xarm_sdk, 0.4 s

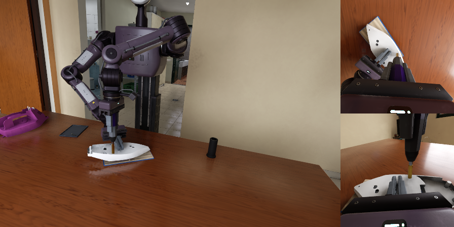R 510 113 57, 64 70 -32, 74 -67 0, 5. L 551 102 166, 1 0 -100, 100 -1 1, 29. Base. Camera 1191 495 493, -92 -22 -32, -26 96 8
right.set_servo_cartesian([509.6, 113.1, 56.5, 179.3, -71.6, 48.3])
right.set_gripper_position(35)
left.set_servo_cartesian([551.0, 102.2, 165.7, 179.7, 0.0, 89.2])
left.set_gripper_position(224)
base.move(0.0, 0.0, 0.0)

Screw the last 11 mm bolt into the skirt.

right.set_servo_cartesian([506.0, 111.1, 38.6, 179.0, -71.6, 48.6])
right.set_gripper_position(56)
left.set_servo_cartesian([550.7, 102.0, 169.2, 179.8, 0.1, 89.2])
left.set_gripper_position(1)
